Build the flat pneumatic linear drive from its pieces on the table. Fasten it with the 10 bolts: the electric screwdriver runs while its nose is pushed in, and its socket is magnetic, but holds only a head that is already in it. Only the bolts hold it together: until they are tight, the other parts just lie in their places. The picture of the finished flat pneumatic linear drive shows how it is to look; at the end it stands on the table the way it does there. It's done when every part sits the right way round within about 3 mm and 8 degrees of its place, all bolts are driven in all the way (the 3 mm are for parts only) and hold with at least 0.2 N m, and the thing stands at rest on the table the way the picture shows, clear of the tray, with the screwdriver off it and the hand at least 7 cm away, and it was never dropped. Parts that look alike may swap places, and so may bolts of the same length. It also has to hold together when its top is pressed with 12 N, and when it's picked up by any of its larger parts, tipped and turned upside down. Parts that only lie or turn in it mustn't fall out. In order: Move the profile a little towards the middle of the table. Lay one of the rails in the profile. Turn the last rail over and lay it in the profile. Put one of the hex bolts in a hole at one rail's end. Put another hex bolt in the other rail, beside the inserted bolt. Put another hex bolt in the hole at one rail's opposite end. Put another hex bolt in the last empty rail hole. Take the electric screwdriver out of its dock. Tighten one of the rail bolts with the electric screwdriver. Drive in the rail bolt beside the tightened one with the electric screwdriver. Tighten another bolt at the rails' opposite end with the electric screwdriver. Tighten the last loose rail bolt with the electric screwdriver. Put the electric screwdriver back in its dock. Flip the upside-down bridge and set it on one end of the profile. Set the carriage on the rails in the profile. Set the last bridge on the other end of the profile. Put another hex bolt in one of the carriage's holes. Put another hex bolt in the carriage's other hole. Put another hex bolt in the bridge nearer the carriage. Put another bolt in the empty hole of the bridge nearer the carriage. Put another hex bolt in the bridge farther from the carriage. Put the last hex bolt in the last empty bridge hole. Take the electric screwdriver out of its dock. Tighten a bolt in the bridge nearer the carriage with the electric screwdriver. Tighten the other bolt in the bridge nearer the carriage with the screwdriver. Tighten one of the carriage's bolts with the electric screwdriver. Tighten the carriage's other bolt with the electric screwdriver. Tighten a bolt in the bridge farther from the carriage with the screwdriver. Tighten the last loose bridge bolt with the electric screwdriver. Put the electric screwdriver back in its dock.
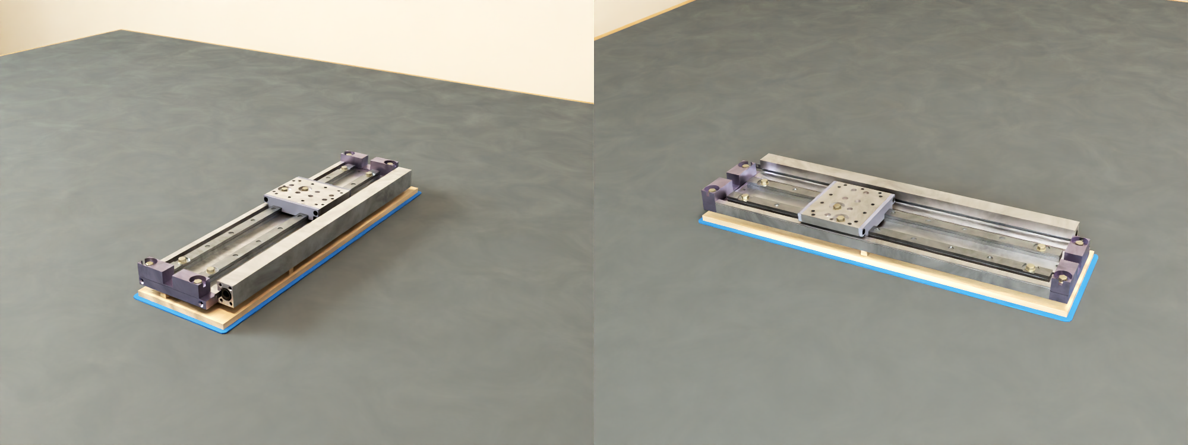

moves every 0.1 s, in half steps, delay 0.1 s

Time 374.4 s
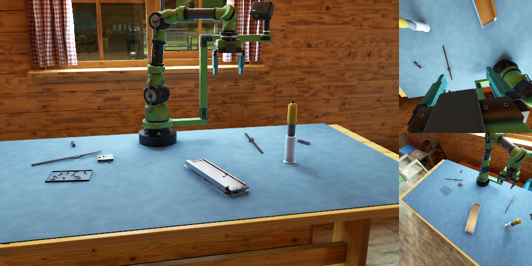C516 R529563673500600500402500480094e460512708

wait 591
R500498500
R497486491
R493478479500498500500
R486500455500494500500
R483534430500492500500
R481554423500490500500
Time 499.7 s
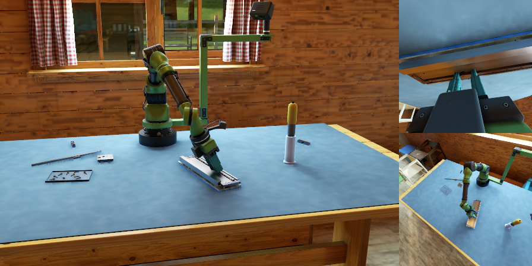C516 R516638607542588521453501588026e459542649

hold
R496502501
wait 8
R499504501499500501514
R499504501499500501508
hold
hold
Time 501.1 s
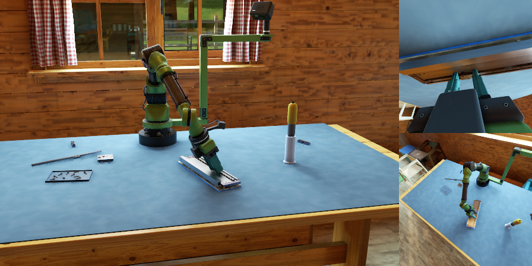C516 R515638607542588521453501588039e458543649

hold
R499502499500500500500
R499502499
hold
hold
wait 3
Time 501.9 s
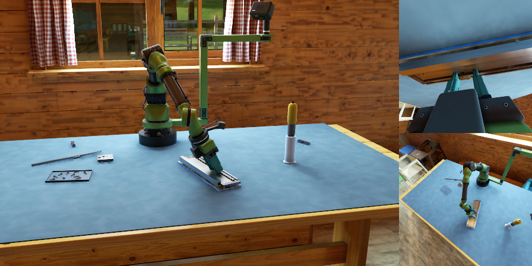C516 R515638607542588522453500588034e458543649

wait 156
R499500499
R494484500500498500500e490494504
R484464501501496499509
R459456509501488496500
R430458517503478492500
R413468520506472492500
R406474521507468490500
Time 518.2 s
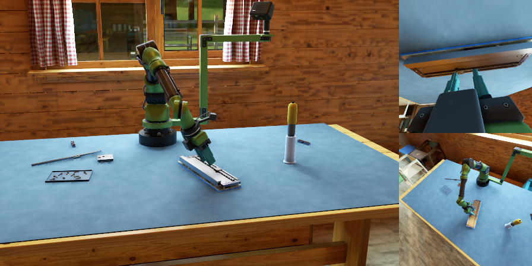C516 R506630609543586527445501584041e451539652

R402480523507468490500
R399486523509468492500
R396488523510468493500
R394488520511466492500e455520497
R395486518511466492500
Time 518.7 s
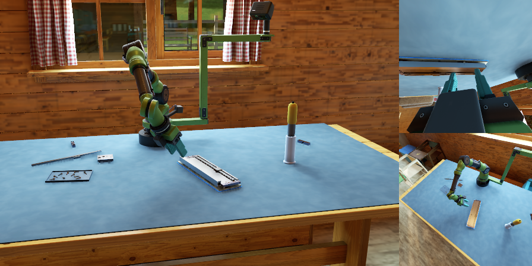C516 R479624614539581545423501564043e439539654

R398488518510466493500
R402490520511464495500
R405494523513464496500
R405496528513466496500
R403496533513466496500
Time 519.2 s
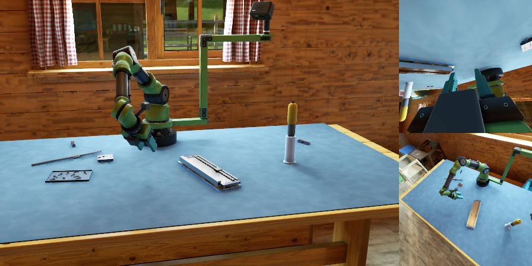C516 R451621619526573563407501537043e430545652

R403498535513464496500
R405502537514464497500
R406504538513464499500
R408504540513466499500e486502505
R410506545514466500500
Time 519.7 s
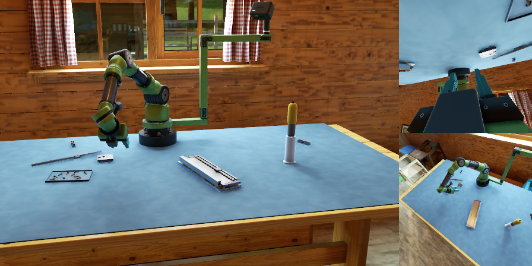C516 R425621628505564577400502505043e427547652

R414510550513466502500
R417512550513464502500
R417512550514464503500
R419514551513466504500
R421514551510466504500e480490520
